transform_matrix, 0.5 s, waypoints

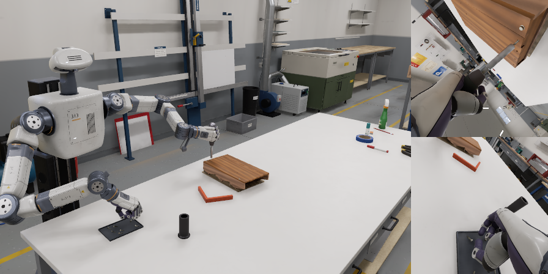R 491 -98 23, -2 10 -100, 73 68 5, 1, tips 17 35 106, 18 58 108, 6 43 74, -10 40 66, -21 39 59. L 477 593 197, -6 100 -8, -98 -4 18, 0, tips 35 -64 103, 20 -39 67, 6 -37 67, -9 -31 65, -21 -29 64. Base. Camera 1391 -1005 815, -50 80 -33, 85 53 3
right matrix: -0.682 0.731 -0.019 0.491 0.727 0.680 0.098 -0.098 0.084 0.053 -0.995 0.023; gripper: 0.001; thumb: 0.017 0.035 0.106; index: 0.018 0.058 0.108; middle: 0.006 0.043 0.074; ring: -0.010 0.040 0.066; little: -0.021 0.039 0.059
left matrix: -0.180 -0.982 -0.056 0.477 -0.088 -0.041 0.995 0.593 -0.980 0.184 -0.079 0.197; gripper: 0.000; thumb: 0.035 -0.064 0.103; index: 0.020 -0.039 0.067; middle: 0.006 -0.037 0.067; ring: -0.009 -0.031 0.065; little: -0.021 -0.029 0.064
base: 0.000 0.000 0.000

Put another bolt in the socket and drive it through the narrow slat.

right matrix: -0.682 0.731 -0.018 0.491 0.727 0.680 0.098 -0.098 0.084 0.054 -0.995 0.023; thumb: 0.018 0.035 0.107; index: 0.018 0.059 0.108; middle: 0.006 0.043 0.075; ring: -0.010 0.041 0.066
left matrix: -0.178 -0.983 -0.056 0.476 -0.092 -0.040 0.995 0.590 -0.980 0.182 -0.083 0.197; thumb: 0.034 -0.066 0.102; index: 0.021 -0.045 0.058; middle: 0.006 -0.044 0.060; ring: -0.010 -0.042 0.055; little: -0.022 -0.040 0.047
